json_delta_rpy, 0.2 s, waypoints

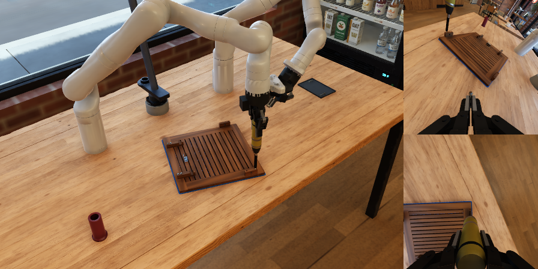R 582 27 974, 2 1 -100, 91 -42 1, 33. L 388 302 860, 0 -78 -62, -88 -29 37, 2. Camera 1337 -752 1770, -64 47 -61, 62 79 -4

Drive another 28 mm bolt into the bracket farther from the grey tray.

{"right": {"position": {"x": 0.1, "y": 0.1, "z": -0.2}, "grip": 0.27}, "left": {"position": {"x": 4.0, "y": -23.0, "z": -0.6}, "rotation": {"roll": -2.8, "pitch": -7.1, "yaw": -4.8}, "grip": 0.01}}
